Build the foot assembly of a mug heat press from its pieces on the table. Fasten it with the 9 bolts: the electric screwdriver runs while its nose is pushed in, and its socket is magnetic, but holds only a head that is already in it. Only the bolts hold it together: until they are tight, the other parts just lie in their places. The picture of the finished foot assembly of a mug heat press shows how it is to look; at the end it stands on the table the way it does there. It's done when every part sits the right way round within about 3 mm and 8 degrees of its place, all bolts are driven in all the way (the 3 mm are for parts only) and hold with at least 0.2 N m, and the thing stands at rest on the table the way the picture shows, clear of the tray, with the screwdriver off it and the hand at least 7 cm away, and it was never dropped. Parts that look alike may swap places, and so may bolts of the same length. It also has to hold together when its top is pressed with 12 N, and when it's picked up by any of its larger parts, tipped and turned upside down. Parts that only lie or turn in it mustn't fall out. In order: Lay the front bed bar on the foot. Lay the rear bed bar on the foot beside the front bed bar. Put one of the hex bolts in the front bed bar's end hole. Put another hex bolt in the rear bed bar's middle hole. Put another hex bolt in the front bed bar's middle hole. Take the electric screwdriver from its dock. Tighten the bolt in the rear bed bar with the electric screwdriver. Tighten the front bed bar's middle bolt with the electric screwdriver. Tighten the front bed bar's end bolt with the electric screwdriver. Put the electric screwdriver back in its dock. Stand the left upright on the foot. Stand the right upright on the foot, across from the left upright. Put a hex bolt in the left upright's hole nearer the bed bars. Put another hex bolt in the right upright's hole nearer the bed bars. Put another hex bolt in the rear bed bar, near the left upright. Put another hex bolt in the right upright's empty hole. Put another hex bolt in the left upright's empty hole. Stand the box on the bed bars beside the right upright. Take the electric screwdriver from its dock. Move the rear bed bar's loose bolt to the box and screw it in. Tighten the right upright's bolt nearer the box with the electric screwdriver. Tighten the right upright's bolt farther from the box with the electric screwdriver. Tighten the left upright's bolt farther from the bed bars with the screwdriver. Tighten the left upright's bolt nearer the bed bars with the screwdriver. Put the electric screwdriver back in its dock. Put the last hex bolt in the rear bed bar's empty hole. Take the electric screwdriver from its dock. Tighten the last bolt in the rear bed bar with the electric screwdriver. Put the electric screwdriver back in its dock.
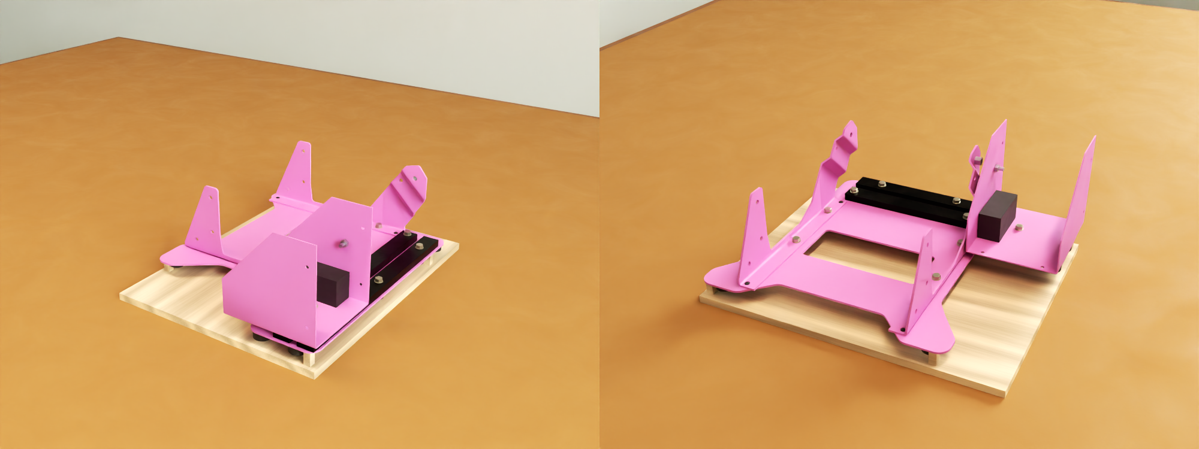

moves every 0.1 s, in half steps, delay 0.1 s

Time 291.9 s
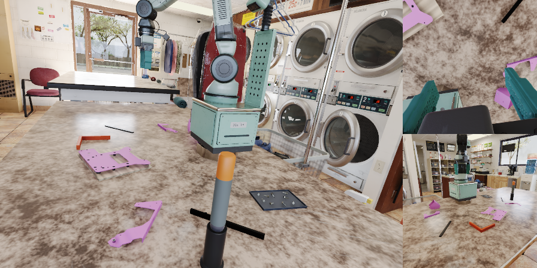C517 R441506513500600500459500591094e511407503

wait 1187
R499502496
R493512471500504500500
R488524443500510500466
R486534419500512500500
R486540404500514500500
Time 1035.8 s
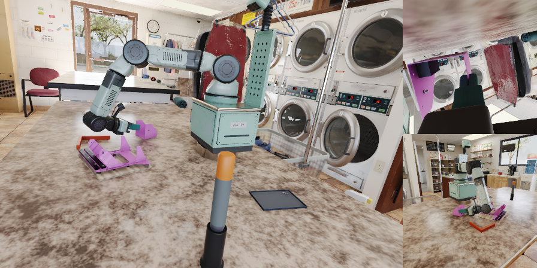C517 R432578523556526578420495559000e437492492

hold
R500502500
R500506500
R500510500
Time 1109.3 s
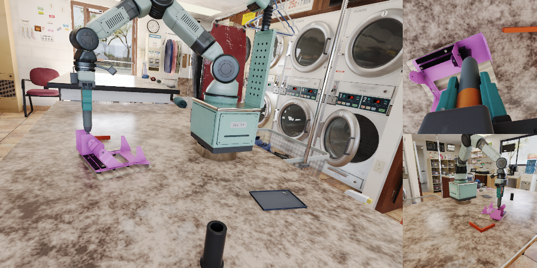C517 R404545450500600500448500585030e456441495

R500504500
R500506500
R500508500
R500510500
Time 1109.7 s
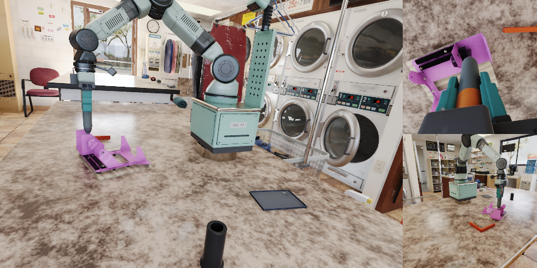C517 R404546450500600500448500585030e456441495

hold
hold
R502506500
hold
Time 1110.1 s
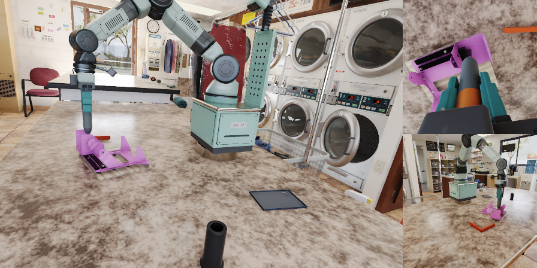C517 R404546450500600500448500585030e455442494

hold
R500508502
hold
hold
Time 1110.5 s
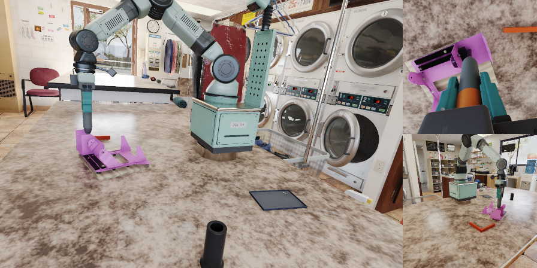C517 R404546450500600500448500585030e455442494

hold
hold
hold
R500506502
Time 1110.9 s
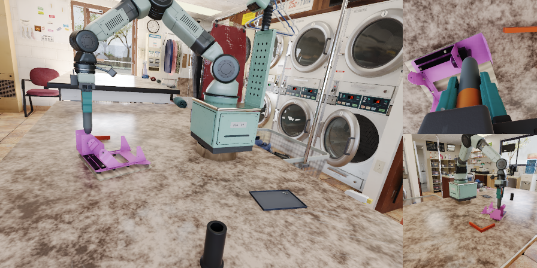C517 R404546450500600500448500585030e455442495

hold
hold
R500506500
hold
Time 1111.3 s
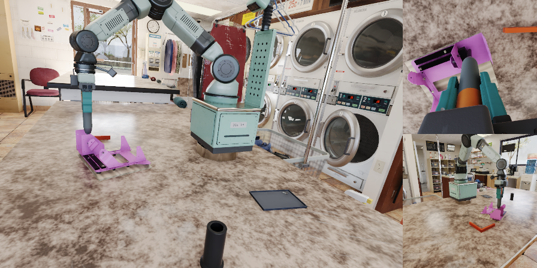C517 R404546450500600500448500585030e455442495

R500508500
hold
R500508500
hold
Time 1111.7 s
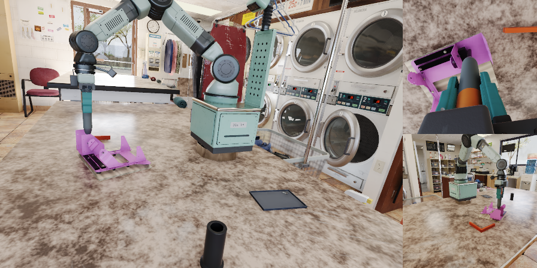C517 R404547450500600500448500585030e455442494

hold
hold
R500508502
hold
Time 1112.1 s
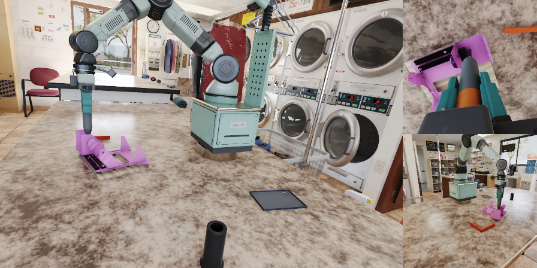C517 R404547450500600500448500585030e455442494

hold
hold
R500508500
hold
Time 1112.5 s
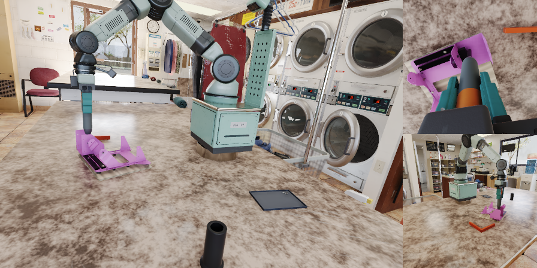C517 R404547450500600500448500585030e455442494

hold
hold
hold
R500508500
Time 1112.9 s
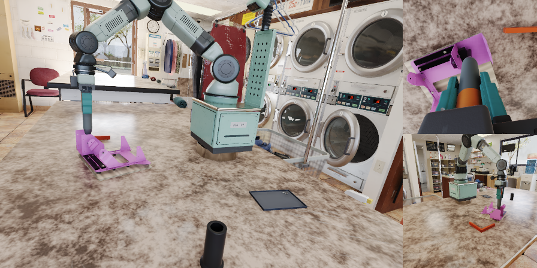C517 R404547450500600500448500585030e455442494

hold
R502508501
hold
hold
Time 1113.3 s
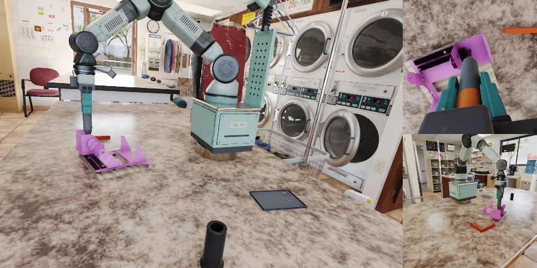C517 R404548450500600500447500585030e455442494

hold
hold
hold
R500498500
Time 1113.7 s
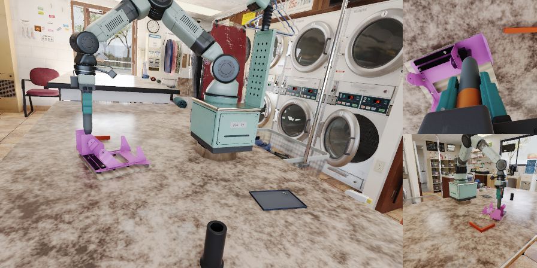C517 R404548450500600500448500585030e455442494

R500462500
R502434500
R501442498
hold
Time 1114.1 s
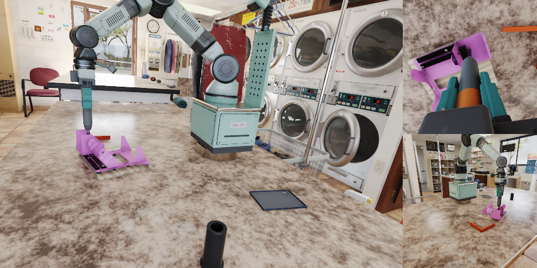C517 R404541450500600500448500586030e458439495

R500498500
hold
hold
hold
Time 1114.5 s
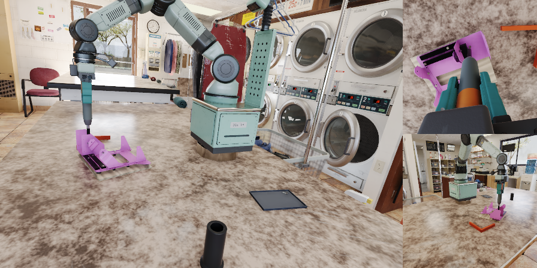C517 R405538450500600500448500585030e458438495

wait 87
R500496500
R508478500500498500500
R521450501
R534424497500498500500
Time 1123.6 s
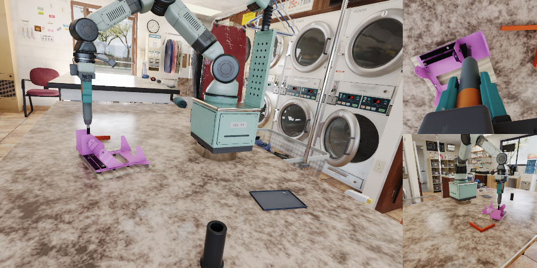C517 R405537450500600500448500585030e459437495

R542412496500496500500e551450514
R544418493
R538438495500496500500
R528486495
